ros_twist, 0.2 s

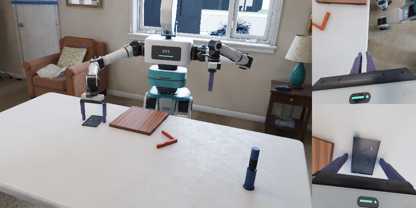R 551 -365 13, -1 0 -100, 0 -100 0, 126. L 390 321 235, 0 0 -100, -100 0 0, 16. Base. Camera 2025 326 767, -91 -19 -37, -21 98 3

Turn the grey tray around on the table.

right_twist: {linear: {x: -0.006, y: -0.003, z: 0.087}, angular: {x: -0.03, y: -0.04, z: -0.04}}
right_gripper: {position: 0.126}
left_twist: {linear: {x: 0.000, y: 0.000, z: 0.000}, angular: {x: 0.00, y: 0.00, z: 0.00}}
left_gripper: {position: 0.016}
cmd_vel: {linear: {x: 0.000, y: 0.000}, angular: {z: 0.00}}
